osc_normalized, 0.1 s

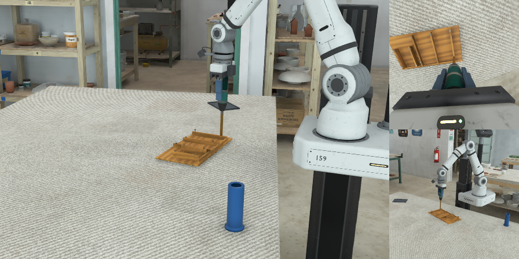R -110 -424 933, -1 0 -100, -99 16 1, 35. Base. Camera 1537 43 1335, -90 -31 -30, -33 94 1

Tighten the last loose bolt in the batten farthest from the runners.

[0.000, 0.000, 0.000, 0.000, 0.000, 0.000, 1.00, 0.000, 0.000, 0.000]
